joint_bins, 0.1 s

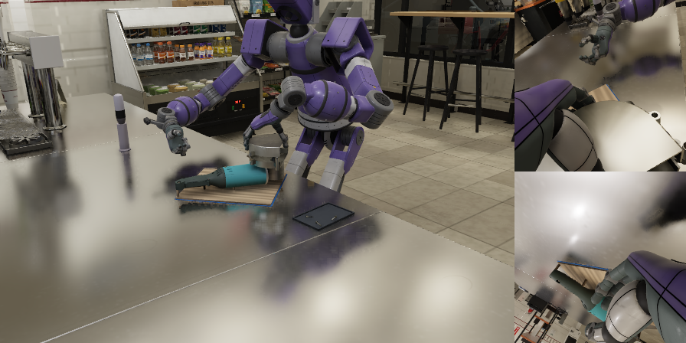R joints 49 44 -23 82 120 -57 98, 564 -176 111, 38 86 35, 13 33 -94, 24, tips 15 27 125, 24 67 125, 7 67 125, -10 40 66. L joints 75 43 -38 98 91 -85 -25, 478 137 131, -25 -9 -96, -36 93 0, 96, tips 16 14 121, 22 -108 121, 4 -107 126, -13 -105 123. Torso joints 382. Base. Camera 1616 1043 572, -72 -60 -34, -63 77 -2

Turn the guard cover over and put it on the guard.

128 128 128 128 128 128 128 65 128 128 128 128 128 128 128 128 128 128 128 128 127 128 128 128 128 129 127 242 128 128 128 128 128 128 128 128 128 128 128 128 128 128 128 128
